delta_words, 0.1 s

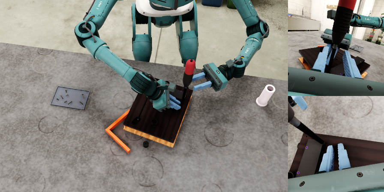R 136 1004 603, 69 72 0, 0 0 -100, 11. L 198 934 657, -91 -7 -41, -42 5 91, 34. Base. Camera 1830, 0 84 54, 100 0 0

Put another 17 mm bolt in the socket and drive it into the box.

R down 10 away 1 tipleft 1 L down 1 near 1 tipaway 0 B500500500
